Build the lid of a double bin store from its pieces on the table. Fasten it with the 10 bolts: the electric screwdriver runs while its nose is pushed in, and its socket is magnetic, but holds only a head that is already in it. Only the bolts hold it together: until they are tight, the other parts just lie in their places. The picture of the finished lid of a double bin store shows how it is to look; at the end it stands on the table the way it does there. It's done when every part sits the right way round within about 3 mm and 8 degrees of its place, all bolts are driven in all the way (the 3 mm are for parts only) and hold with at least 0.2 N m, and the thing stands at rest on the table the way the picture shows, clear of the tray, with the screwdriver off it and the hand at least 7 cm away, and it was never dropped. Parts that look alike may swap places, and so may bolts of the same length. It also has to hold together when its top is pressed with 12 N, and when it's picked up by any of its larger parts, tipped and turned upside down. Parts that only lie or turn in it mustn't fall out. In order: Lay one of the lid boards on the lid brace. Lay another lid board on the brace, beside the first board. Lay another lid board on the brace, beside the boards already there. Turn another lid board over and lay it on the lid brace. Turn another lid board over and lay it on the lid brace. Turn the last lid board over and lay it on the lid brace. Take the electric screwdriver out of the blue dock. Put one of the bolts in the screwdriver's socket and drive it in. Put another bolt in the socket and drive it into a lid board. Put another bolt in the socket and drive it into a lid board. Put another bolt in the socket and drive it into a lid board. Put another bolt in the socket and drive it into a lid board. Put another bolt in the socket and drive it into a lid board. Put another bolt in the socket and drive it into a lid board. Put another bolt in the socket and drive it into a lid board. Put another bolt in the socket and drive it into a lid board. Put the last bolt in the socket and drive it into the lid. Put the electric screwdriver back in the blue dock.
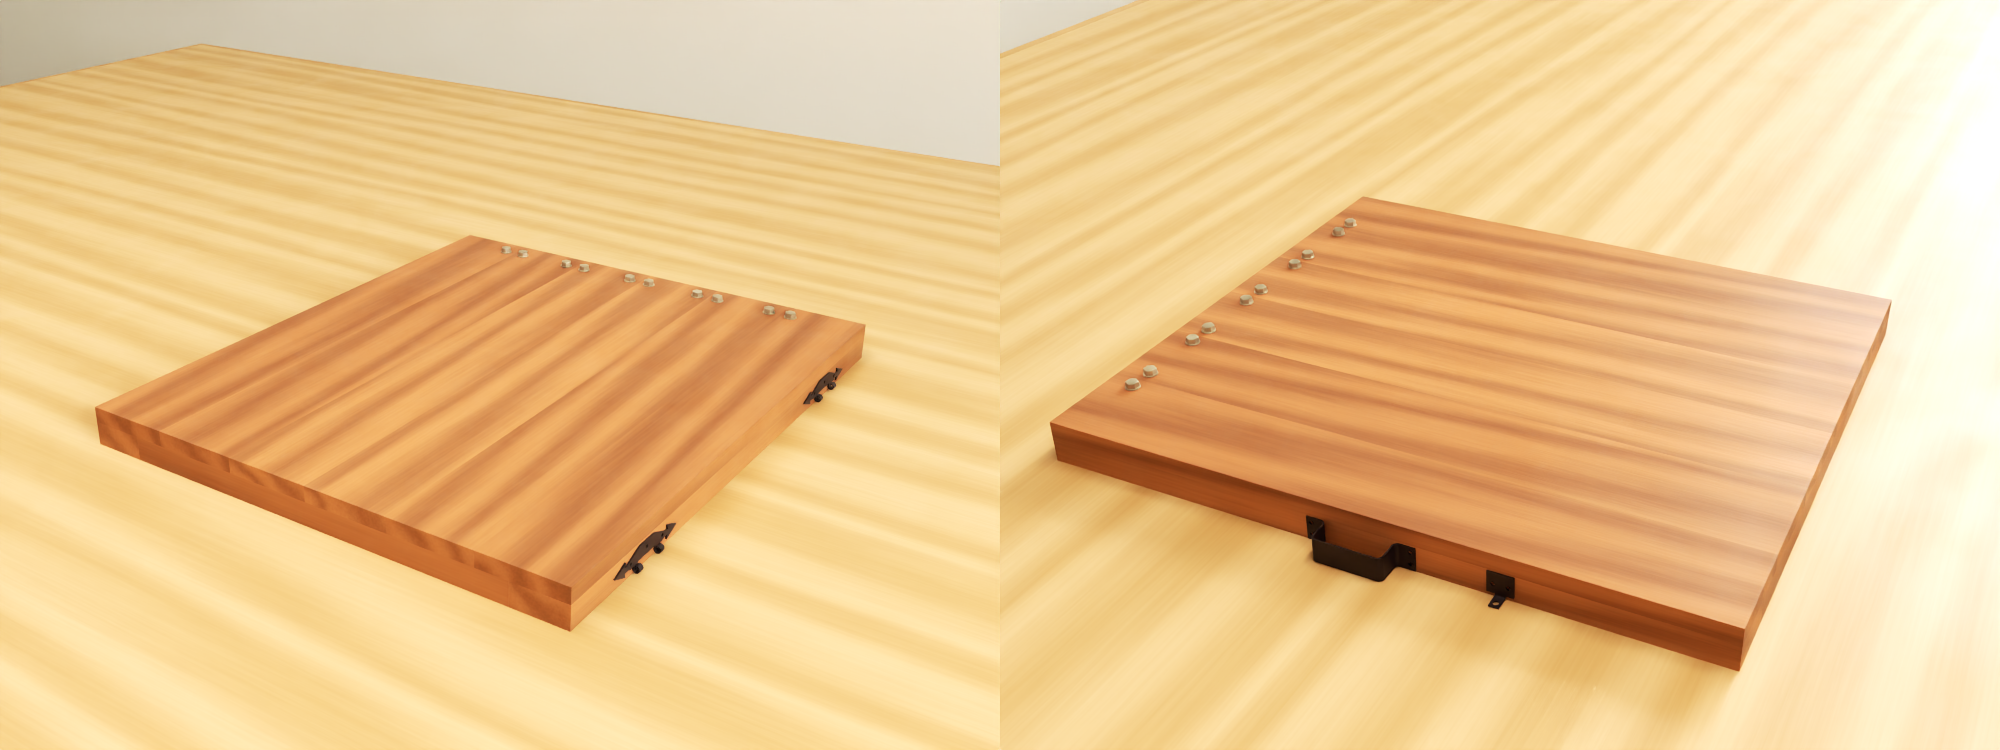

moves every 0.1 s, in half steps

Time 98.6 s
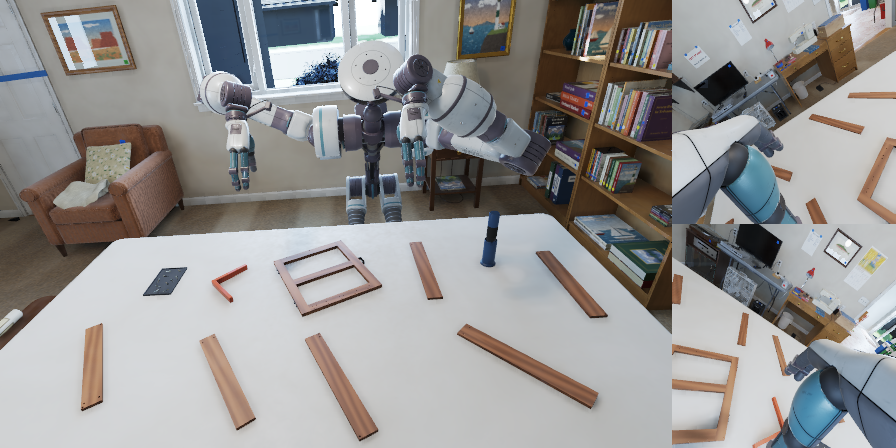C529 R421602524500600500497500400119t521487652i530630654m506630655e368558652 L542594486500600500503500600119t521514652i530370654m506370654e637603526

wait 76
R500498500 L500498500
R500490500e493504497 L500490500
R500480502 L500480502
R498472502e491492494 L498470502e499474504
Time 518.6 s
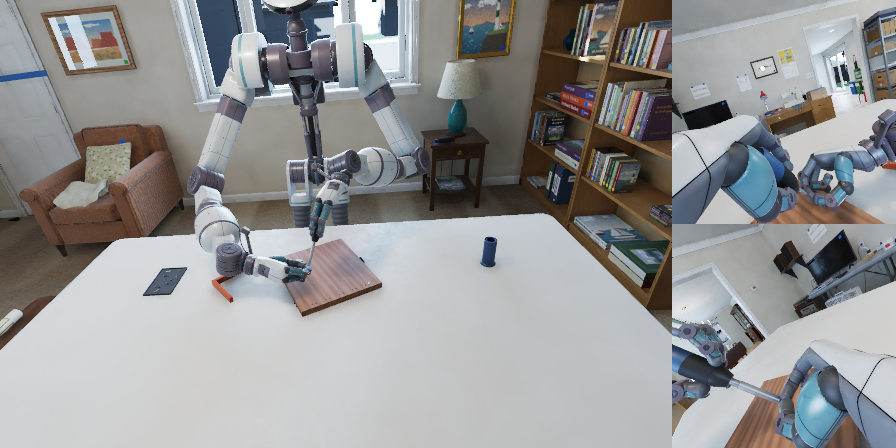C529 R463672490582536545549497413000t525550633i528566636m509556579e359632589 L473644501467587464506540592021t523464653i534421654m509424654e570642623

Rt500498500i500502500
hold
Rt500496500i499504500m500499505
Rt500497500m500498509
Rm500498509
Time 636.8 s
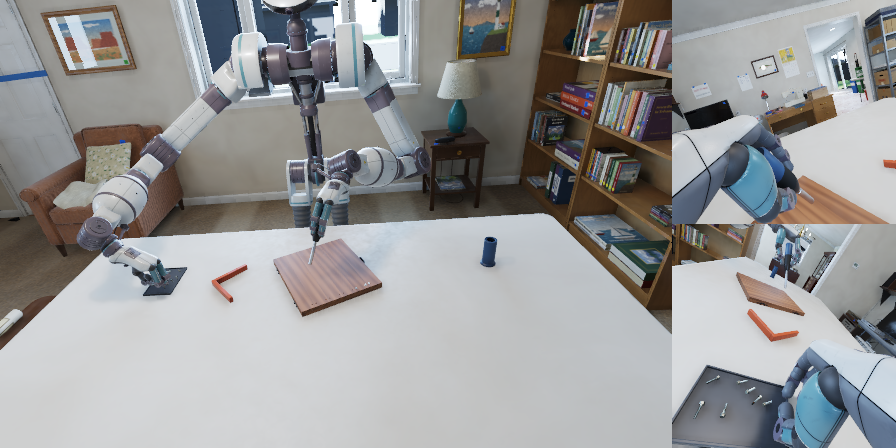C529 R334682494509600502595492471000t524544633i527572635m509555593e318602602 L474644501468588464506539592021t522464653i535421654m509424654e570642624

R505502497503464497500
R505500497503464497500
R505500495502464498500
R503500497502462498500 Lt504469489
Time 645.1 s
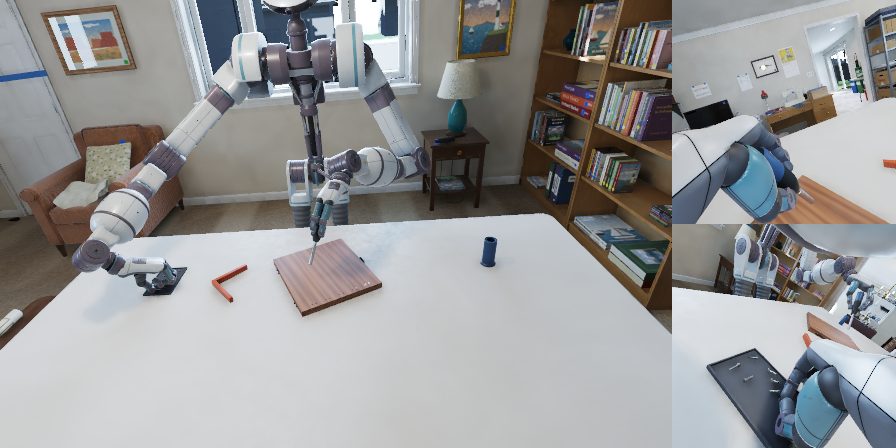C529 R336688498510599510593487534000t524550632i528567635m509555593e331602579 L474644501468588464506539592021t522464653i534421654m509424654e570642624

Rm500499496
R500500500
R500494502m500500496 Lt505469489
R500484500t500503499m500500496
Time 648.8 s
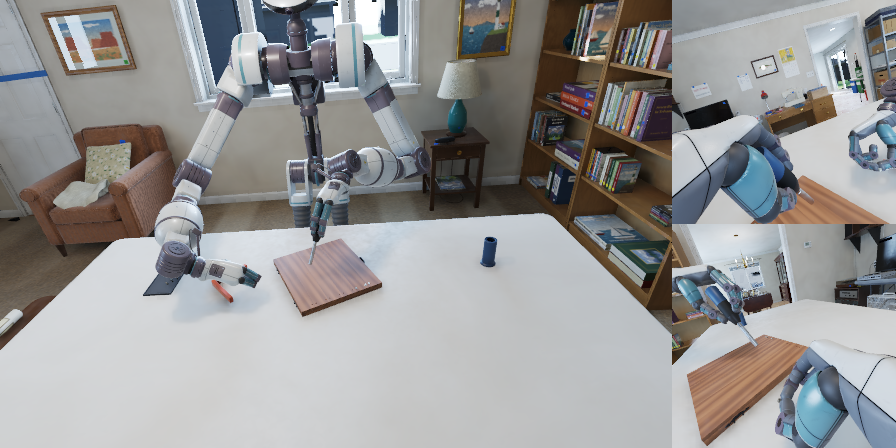C529 R421676487545570555580496440000t524550633i528566635m509554585e352621578 L474644501468588464506539592021t522463653i534421654m509424654e570642624

R576500492516526488500e524524515
R576500492516526488500t501503499
R578500492516528486500
R579504496516528486500t501503498
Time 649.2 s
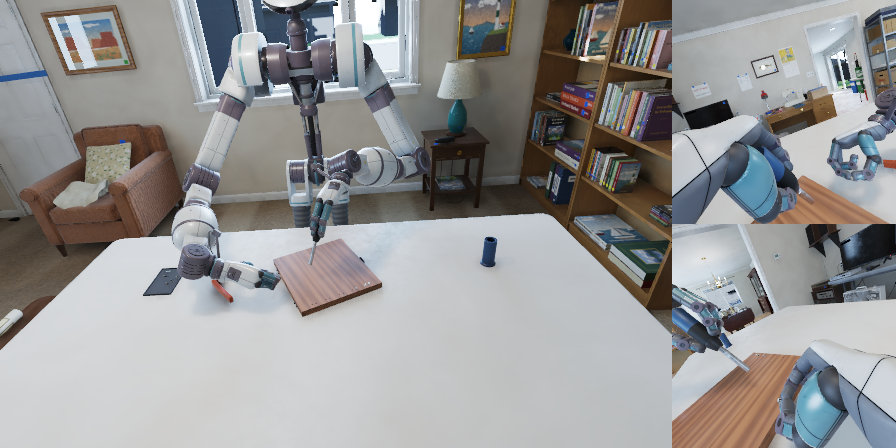C529 R439676485562558553566498425000t524550633i528566635m509554585e359627581 L474644501468588465506539592021t522463653i534421654m509424654e570642624

R577500498513528485500
R574498501511526485500
R569502506510524488500
R559500508508518490500
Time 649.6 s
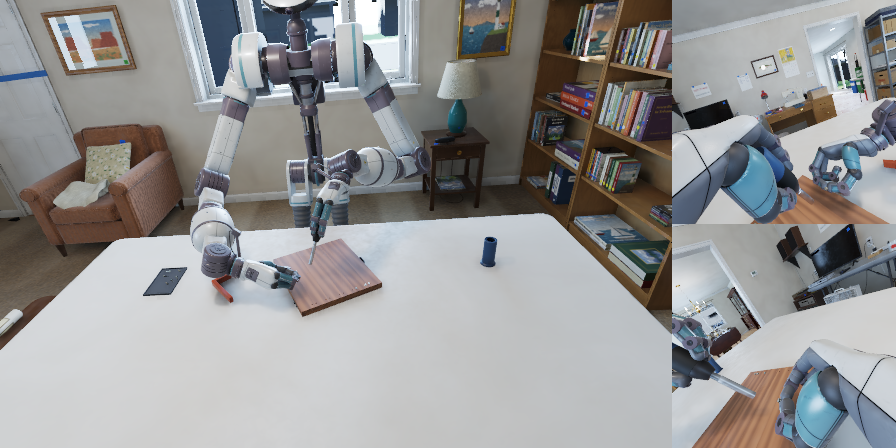C529 R455675485575547546552500415000t524550633i528566635m509554585e365634588 L474644501468588464506539592021t522463653i534421654m509424654e570642624

R545500509506514491500e511518524
R530498508503510493500
R518500506
hold
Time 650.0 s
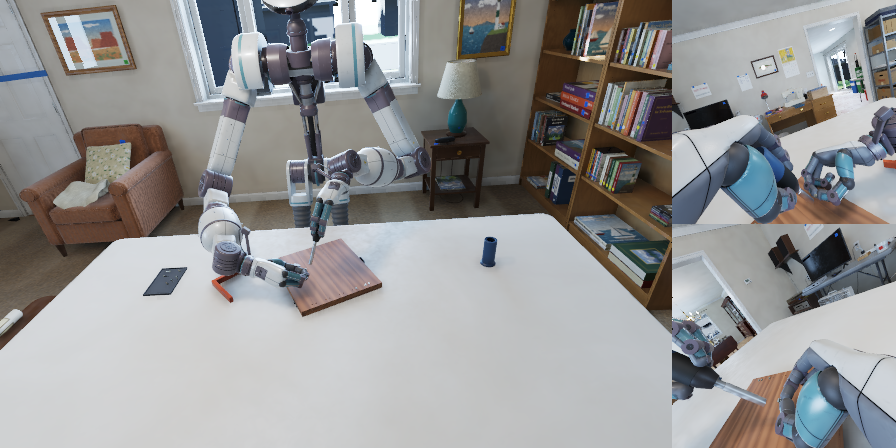C529 R461674487579543543547500412000t524550633i528566635m509554585e367637591 L474644501468588464506539592021t522463653i534421654m509424654e570642624

hold
hold
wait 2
Ri500498499
hold
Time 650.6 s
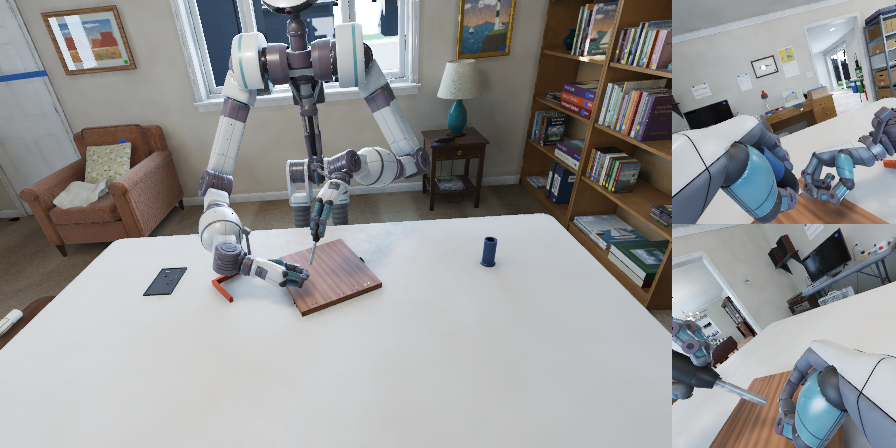C529 R461675487580543543547500412000t524550633i528566635m509554585e367637591 L474644501468588464506539592021t522463653i534421654m509424654e570642624

hold
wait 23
R502500502
R508500507502500498500
R511498512
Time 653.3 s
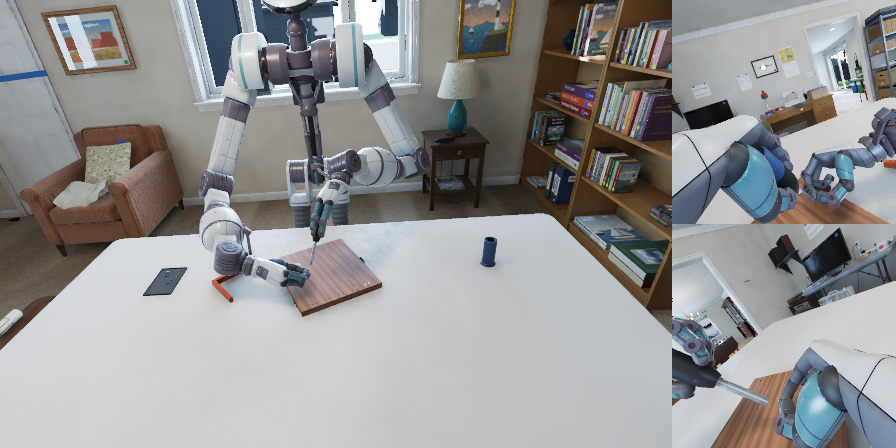C529 R462675488580542543547500412000t524550633i528566635m509554585e367637592 L474644501468588464506539592021t522463653i534421654m509424654e570642624

R511498514501500496500
R511496512501500496500
R510496508 Lt503469489
R505492503
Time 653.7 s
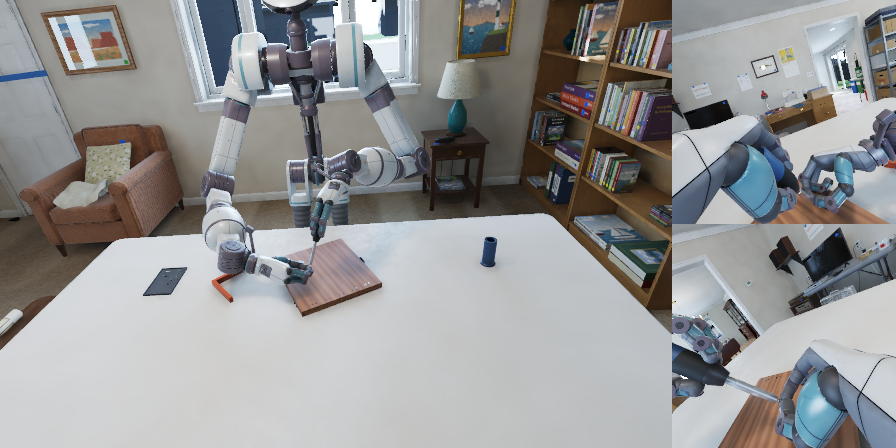C529 R464673490581540543547500412000t524550633i528566635m509554585e368638594 L474644501468588464506539592021t522463653i534421654m509424654e570642624

R502494502
hold
hold
hold
R500496502
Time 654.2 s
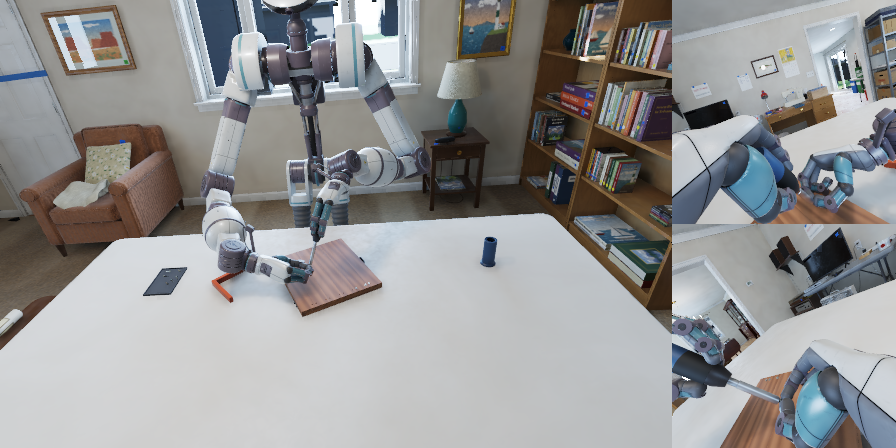C529 R464673490581540543547500412000t524550633i528566635m509554585e368638594 L474644501468588464506539592021t521464653i534421654m509424654e570642624

R501494504
R503494503
R502496502
R500498502t501504498
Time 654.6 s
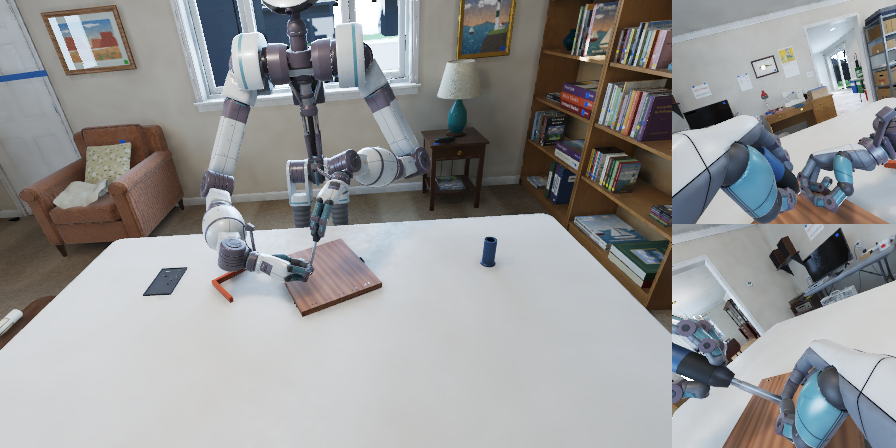C529 R465672490581540543547500412000t524550633i528566635m509554585e367638594 L474644501468588464506539592021t521464653i534421654m509424654e570642624

R502494502m500501499
R503490503t502505498i501497499m500501497
R505486505t502505497i501496498
Rt502506497i501495498m500500497
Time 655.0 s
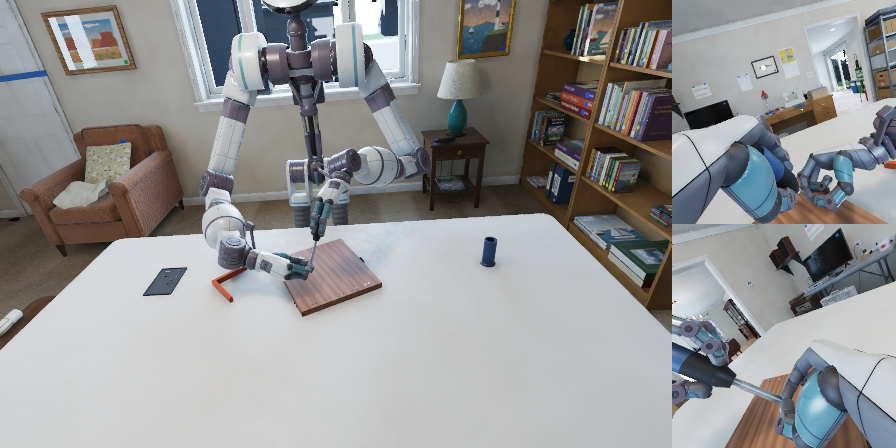C529 R465671491581540543547500412000t524550633i528566636m509555582e367638595 L474643501468588464506539592021t521463653i534421654m509424654e570642624

R502496502m500500497 Lt504469489
R500506498
R499510496t502505497i501496498
R499508496t501504498i500497499
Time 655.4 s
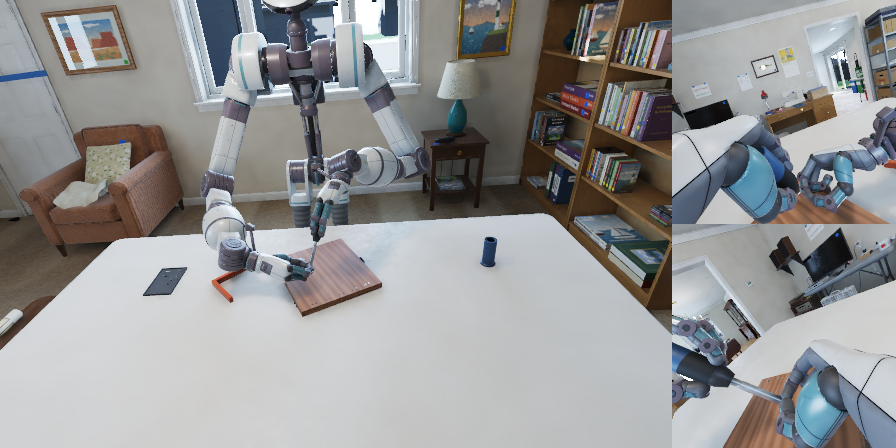C529 R465672491581540543547500412000t524550633i528566636m509555580e367638594 L474644501468588465506539592021t521464653i534421654m509424654e570642624

R497504497i500498499m500500502
Rt501503498m500500503
Rm500500503
R500502500m500500502
R500502500
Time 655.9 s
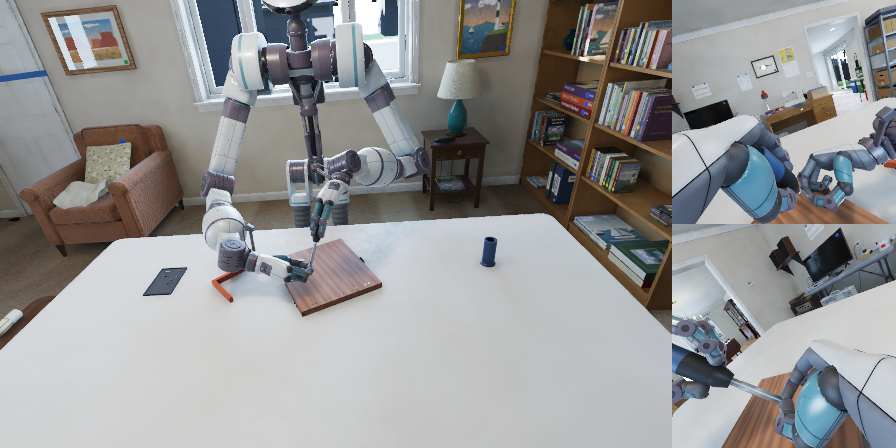C529 R464672490581540543547500412000t525550633i528566636m509555583e368638594 L474644501468588464506539592021t521464653i534421654m509424654e570642624

Rm500500501
R500502500t500502498
Rt500501500i500499500
Rt500499500i500501500m500500499
